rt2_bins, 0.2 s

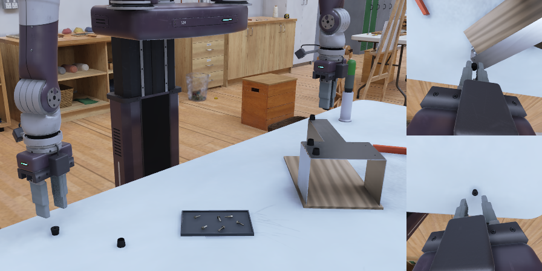R 245 -544 821, 0 1 -100, 27 -96 -1, 34. L 412 203 929, 0 0 -100, 1 -100 0, 14. Base. Camera 1001 -878 1231, -67 67 -32, 71 71 1

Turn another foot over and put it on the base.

0 127 125 119 128 128 128 162 128 128 128 128 128 128 254 128 128 128
